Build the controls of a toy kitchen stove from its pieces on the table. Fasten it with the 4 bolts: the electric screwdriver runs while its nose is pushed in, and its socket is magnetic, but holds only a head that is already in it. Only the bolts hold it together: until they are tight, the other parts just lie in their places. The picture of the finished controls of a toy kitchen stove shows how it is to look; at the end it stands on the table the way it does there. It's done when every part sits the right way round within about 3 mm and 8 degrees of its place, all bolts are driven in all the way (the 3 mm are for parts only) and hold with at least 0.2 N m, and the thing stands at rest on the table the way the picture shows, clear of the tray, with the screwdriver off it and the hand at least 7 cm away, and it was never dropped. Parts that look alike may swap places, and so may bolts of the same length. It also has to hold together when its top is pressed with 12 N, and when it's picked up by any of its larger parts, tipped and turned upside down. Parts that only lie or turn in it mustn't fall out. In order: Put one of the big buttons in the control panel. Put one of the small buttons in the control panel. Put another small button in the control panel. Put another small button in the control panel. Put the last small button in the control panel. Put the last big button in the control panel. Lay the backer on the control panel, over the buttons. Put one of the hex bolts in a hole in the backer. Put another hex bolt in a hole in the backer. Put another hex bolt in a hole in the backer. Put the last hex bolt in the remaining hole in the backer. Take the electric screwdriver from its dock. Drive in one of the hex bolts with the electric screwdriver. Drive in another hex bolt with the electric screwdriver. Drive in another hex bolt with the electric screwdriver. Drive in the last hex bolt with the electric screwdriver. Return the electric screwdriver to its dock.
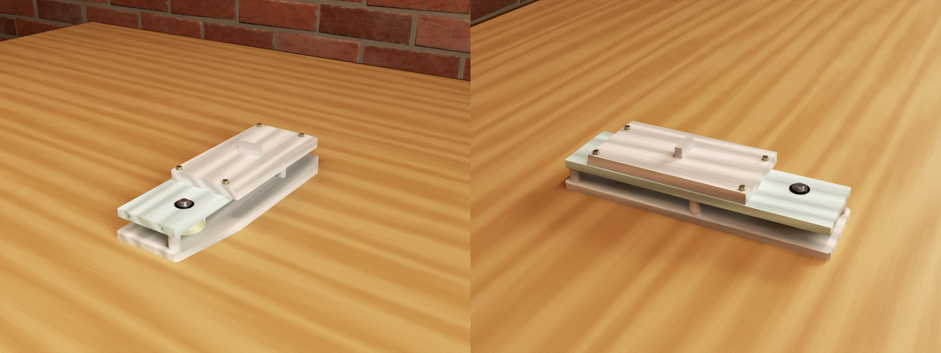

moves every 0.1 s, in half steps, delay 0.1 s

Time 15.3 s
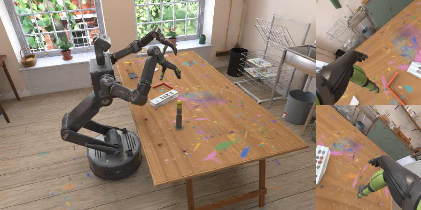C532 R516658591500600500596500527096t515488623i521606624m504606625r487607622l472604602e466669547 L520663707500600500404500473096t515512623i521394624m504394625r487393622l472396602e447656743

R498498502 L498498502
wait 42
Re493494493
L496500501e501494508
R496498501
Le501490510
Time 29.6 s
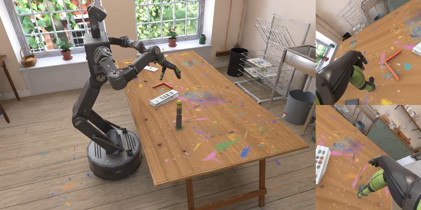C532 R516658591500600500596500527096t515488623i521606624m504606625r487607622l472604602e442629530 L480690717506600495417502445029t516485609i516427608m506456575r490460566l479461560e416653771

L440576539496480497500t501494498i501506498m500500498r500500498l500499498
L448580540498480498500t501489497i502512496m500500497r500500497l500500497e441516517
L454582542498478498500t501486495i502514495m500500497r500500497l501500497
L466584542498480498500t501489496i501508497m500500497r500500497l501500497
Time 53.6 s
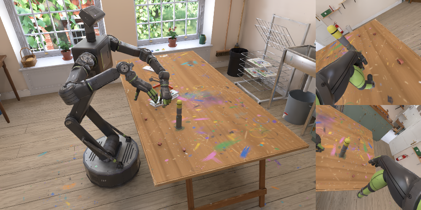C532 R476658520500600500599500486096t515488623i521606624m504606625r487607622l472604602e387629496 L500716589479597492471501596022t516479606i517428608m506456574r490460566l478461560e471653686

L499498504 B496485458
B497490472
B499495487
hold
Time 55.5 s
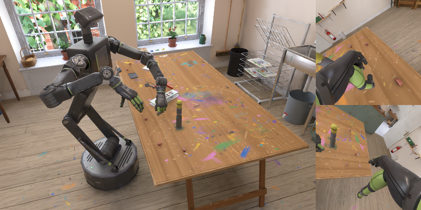C532 R461658505500600500597500475096t515488623i521606624m504606625r487607622l472604602e366629490 L492716570478597494481502598022t516479606i517428608m506456574r490460566l478461560e474653666

L446518527499494506500
L431524537499494508500
L426534539499494510500
L431542535499494508500e489520537
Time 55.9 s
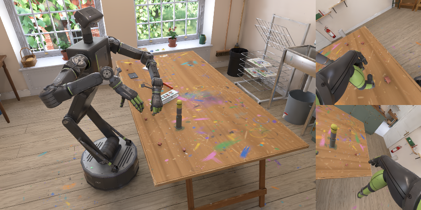C532 R461658505500600500597500475096t515488623i521606624m504606625r487607622l472604602e366629490 L482720575474596493478501597022t516479606i517428608m506456574r490460566l478461560e474655674

L450546526499496506500
L472542516499496504500
L485534508
L494524503
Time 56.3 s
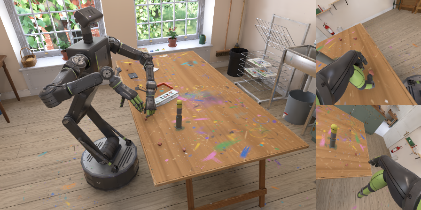C532 R461658505500600500597500475096t515488623i521606624m504606625r487607622l472604602e366629490 L471729581470595491474500597022t516479606i517428608m506456574r490460566l478461560e472660680

L498514502
hold
hold
hold
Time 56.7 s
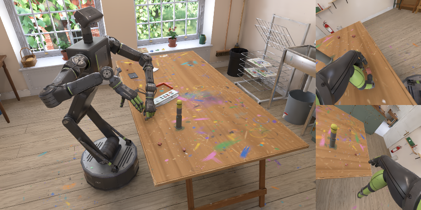C532 R461658505500600500597500475096t515488623i521606624m504606625r487607622l472604602e366629490 L470733581470595491473500596022t516479606i517428608m506456574r490460566l478461560e470662680

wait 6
L500504502500498500500
L500508500500494500500
L500510500500492500500
L500510502500494500500
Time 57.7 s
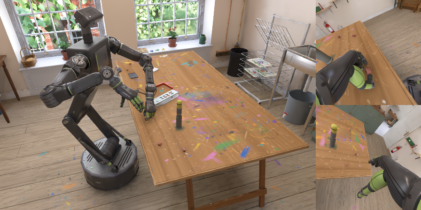C532 R461658505500600500597500475096t515488623i521606624m504606625r487607622l472604602e366629490 L471734581470595491472500596022t516479606i517428608m506456574r490460566l478461560e470663679

L500510502500496500500
L498510502
L498508502
L500506502
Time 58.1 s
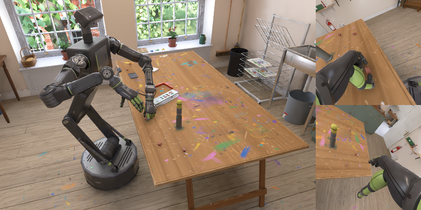C532 R461658505500600500597500475096t515488623i521606624m504606625r487607622l472604602e366629490 L471737580470595490469500595022t516479606i517428608m506456574r490460566l478461560e469664679

hold
hold
L498498502
Lt501495500i501505500
hold
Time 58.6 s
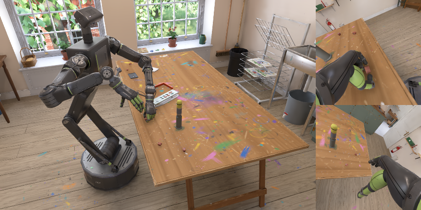C532 R461658505500600500597500475096t515488623i521606624m504606625r487607622l472604602e366629490 L471738580470595490469500595022t516478606i517428608m506456574r490460566l478461560e469665679

Li501505500
Li500505500
Lt500499500i500505500
Lt500498500i500505500
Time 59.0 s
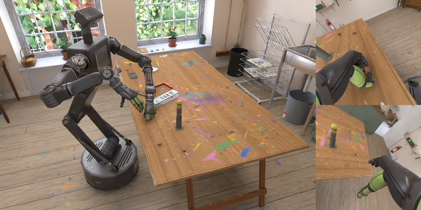C532 R461658505500600500597500475096t515488623i521606624m504606625r487607622l472604602e366629490 L471738580470595490469500595013t517473606i517435608m506456574r490460566l478461560e469665679

Lt500497500i500505500
Lt500496500i500505500
Lt500500499i500502499
Lt500497498i501504497m500500498r500500498l501500498
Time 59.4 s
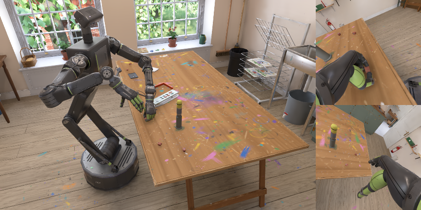C532 R461658505500600500597500475096t515488623i521606624m504606625r487607622l472604602e366629490 L471738580470595490469500595010t517471607i518438609m506456574r490460566l478461560e469665679

Lt501494497i502507495m500500497r500500497
Lt501493497m500500497l501500497
Lt500493498i501508497m500500497r500500497l501500497
Lt500493497m500500497r500500497
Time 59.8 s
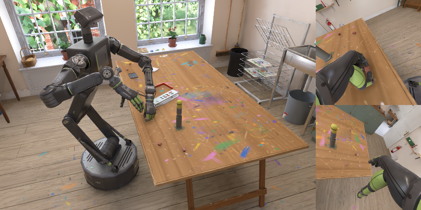C532 R461658505500600500597500475096t515488623i521606624m504606625r487607622l472604602e366629490 L471738580470595490469500595008t518470606i519438607m506456571r490460563l479461557e469665679

Lm500500497r500500497l500500498
Lm500500497r500500497l500500498
Lm500500497l500500498
Lm500500497r500499497l500499498
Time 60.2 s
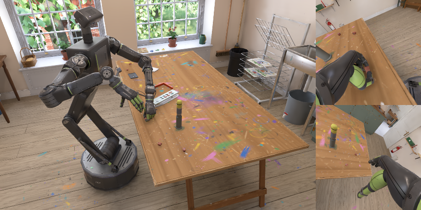C532 R461658505500600500597500475096t515488623i521606624m504606625r487607622l472604602e366629490 L471738580470595490469500595008t518470606i518438608m506456567r490460560l479461554e469665679

L498498502501500496500m500500497l500499498
L498496502504500482500m500499498e507490495
L496494501510500469500m500499498r499499499l500499499
L496494501513500459500l500499499
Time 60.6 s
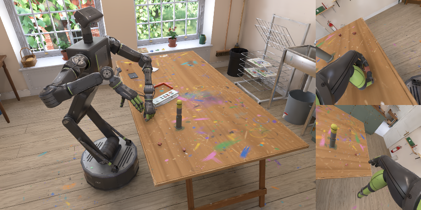C532 R461658505500600500597500475096t515488623i521606624m504606625r487607622l472604602e366629490 L471738581478597493469500595008t518469606i518438608m506455563r490459557l479460552e470664679

L494494501514500453500r500499499
L496494499517500450500i502509496r500499499l500499499
L496494499517500448500
L498496500517500446500r500499499
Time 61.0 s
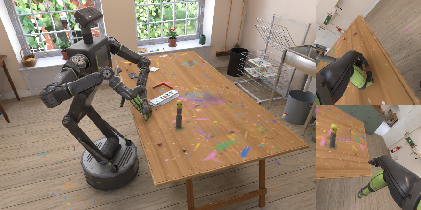C532 R461658505500600500597500475096t515488623i521606624m504606625r487607622l472604602e366629490 L471737581512599504469500595008t518469606i518438608m506455563r490458556l478458551e468667676

L496498499517500446500e486518456
L496500499517500448500
L496500499516500452500
L496504501516500458500
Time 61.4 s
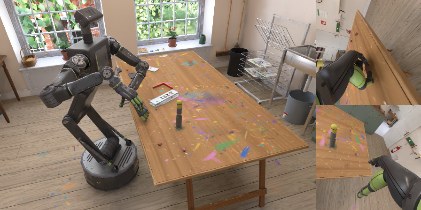C532 R461658505500600500597500475096t515488623i521606624m504606625r487607622l472604602e366629490 L472737581548586516468500595008t518469607i519438608m506455563r490457556l478458551e464672668

L498502502513500465500
hold
L500498502501500494500t500496498i500506497
Lt500499500i500502500
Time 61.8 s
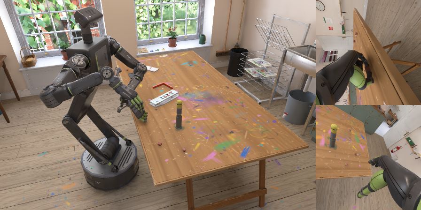C532 R461658505500600500597500475096t515488623i521606624m504606625r487607622l472604602e367629490 L473737581564574521468500595008t518469607i518438608m506455563r490457556l478458551e461675662

Lt500502500i500499500
Lt500504501i501496500
Lt500506500i500493499m500500501r500500501l500500501
Lt499508500i499490499m500501505r500502504l500502504
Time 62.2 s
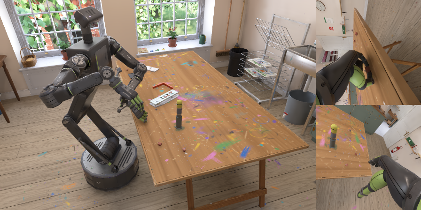C532 R461658505500600500597500475096t515488623i521606624m504606625r487607622l472604602e367629490 L473737581564573521468500595012t518472607i518435608m506455563r490457556l478458551e461675662

Li498493499m500501506r500503505l500501503
Lt499502499m500500506r500502506l501502505
L499498504499500504500i499500500m500500506l500500503
L499496504494500517500m500500505l500500503
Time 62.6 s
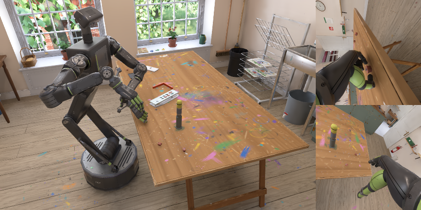C532 R461658505500600500597500475096t515488623i521606624m504606625r487607622l472604602e367629490 L473737581564574521468500595023t517479607i517427607m506456569r490460562l478460556e461675662

L500492502490500531500r500500502l500500502
L502490502487500541500m500500502r500500503l501501503e524478535
L502492502484502548500
L501494504481500552500
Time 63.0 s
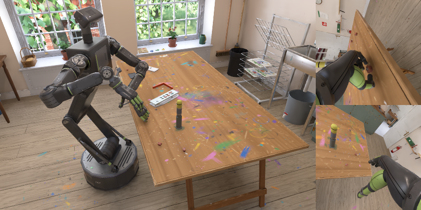C532 R461658505500600500597500475096t515488623i521606624m504606625r487607622l472604602e367630490 L472736581544588515469500595022t517478606i517428608m506456574r490460565l479461559e464672667

L499492504481500552500
L500494502483500550500
L504496503484500546500e517472522
L504498503484500542500
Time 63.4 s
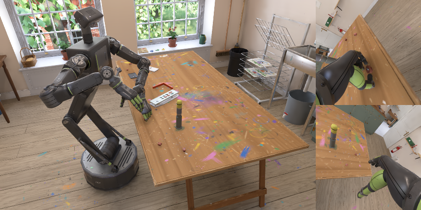C532 R461658505500600500597500475096t515488623i521606624m504606625r487607622l472604602e367630490 L471736581509600503469500595021t517478606i517428608m506456574r490460566l479461560e467668676

L503500504487500535500
hold
L500498502
L496498501500500502500
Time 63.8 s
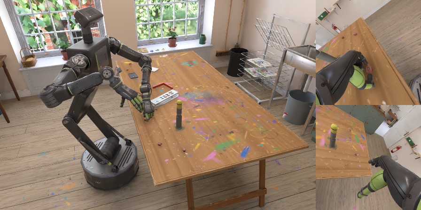C532 R461658505500600500597500475096t515488623i521606624m504606625r487607622l472604602e366629490 L471736581489599496469501595021t517478606i517428608m506456574r490460566l479461560e470664678

L498498502
hold
hold
hold
hold
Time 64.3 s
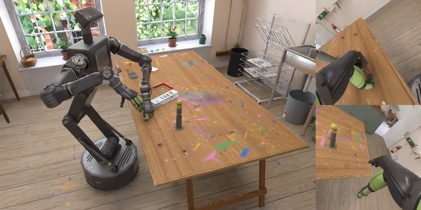C532 R461658505500600500597500475096t515488623i521606624m504606625r487607622l472604602e366629490 L471736580488599496469500595021t517478606i517428608m506456574r490460566l479461560e470664678

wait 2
L496498501
L496498499500504500500t500499500i500501500
L496498499t501495500i501505500
L498498502
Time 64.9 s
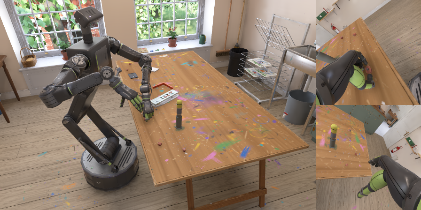C532 R461658505500600500597500475096t515488623i521606624m504606625r487607622l472604602e366629490 L471736580488599496470500596021t517478606i517428608m506456574r490460566l479461560e470664678

L497498504500502500500i501505500
Li500505500
L500498502t500499500i500505500
Lt500498500i500505500
